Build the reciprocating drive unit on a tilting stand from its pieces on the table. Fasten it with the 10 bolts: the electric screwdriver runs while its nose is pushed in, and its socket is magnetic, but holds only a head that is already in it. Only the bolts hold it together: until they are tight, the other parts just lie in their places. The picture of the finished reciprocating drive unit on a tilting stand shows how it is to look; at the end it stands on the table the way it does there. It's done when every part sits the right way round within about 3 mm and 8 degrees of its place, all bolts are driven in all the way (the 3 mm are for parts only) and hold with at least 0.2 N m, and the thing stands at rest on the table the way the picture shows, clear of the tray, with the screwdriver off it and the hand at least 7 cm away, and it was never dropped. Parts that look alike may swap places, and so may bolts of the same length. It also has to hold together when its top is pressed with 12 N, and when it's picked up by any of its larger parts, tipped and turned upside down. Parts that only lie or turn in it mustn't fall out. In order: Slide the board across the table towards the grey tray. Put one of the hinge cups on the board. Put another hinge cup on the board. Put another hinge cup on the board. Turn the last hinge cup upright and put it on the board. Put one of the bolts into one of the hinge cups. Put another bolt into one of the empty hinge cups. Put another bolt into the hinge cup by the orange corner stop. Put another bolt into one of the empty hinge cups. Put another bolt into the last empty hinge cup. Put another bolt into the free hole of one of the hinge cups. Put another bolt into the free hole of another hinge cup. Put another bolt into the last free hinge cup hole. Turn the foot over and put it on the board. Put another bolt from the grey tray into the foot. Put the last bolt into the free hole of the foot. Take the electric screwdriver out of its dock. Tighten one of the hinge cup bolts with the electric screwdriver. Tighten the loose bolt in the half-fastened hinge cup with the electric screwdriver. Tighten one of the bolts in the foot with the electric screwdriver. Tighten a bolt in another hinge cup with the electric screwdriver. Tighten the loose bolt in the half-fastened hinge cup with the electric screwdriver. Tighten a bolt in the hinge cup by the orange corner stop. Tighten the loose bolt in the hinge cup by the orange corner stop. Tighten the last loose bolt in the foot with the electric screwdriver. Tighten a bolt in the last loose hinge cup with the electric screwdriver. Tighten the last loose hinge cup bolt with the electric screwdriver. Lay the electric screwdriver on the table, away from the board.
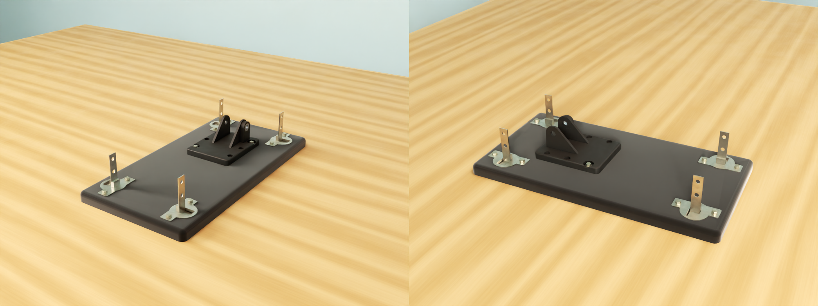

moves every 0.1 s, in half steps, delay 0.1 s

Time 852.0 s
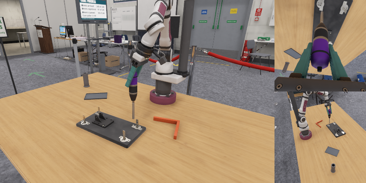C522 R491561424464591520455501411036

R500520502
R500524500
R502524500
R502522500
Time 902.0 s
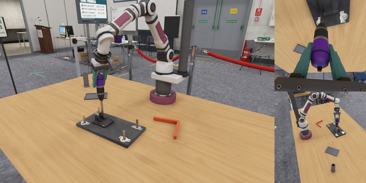C522 R452570445476591533422502438036

hold
hold
hold
hold
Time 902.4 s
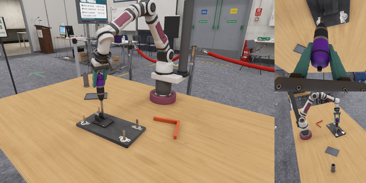C522 R452570445476591533422502438036

hold
hold
hold
hold
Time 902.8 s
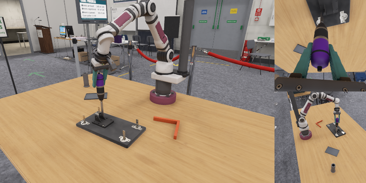C522 R452570445476591533422502438036

hold
hold
hold
hold
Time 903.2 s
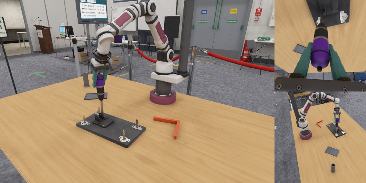C522 R452570445476591533422502438036

hold
hold
hold
hold
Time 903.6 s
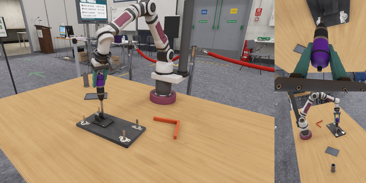C522 R452570445476591533422502438036

R500506500
R500508502500500502500
R502506502
R502502500
